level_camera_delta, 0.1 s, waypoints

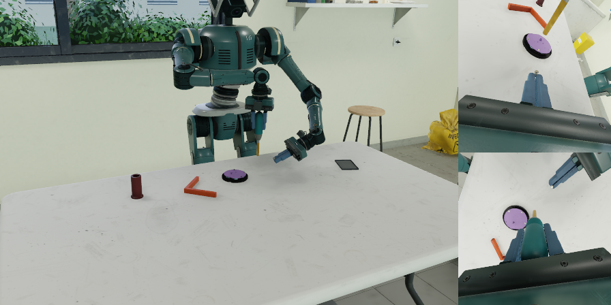R 129 504 1717, 0 100 0, 97 0 -25, 33. L 217 666 1760, -86 44 -25, -39 -25 89, 2. Base. Camera 1491, 0 34 94, 100 -1 0

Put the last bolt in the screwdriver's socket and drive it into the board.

R506498502500501500482 L480501488486505505498 B500499500
